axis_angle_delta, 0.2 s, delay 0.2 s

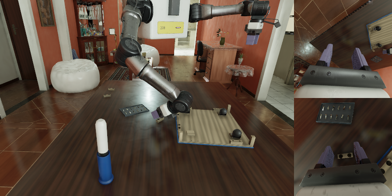R 395 -288 44, -77 -18 -61, -23 97 0, 58. L 453 298 368, 0 -1 -100, 26 -97 0, 55. Base. Camera 1055 -760 466, -79 48 -39, 52 86 1

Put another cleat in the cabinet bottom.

right position: 0.2 0.2 0.1; rotation: 0.21 -0.98 -0.02 16.3
left position: 0.0 0.1 0.0
base: 0.0 0.0 0.0
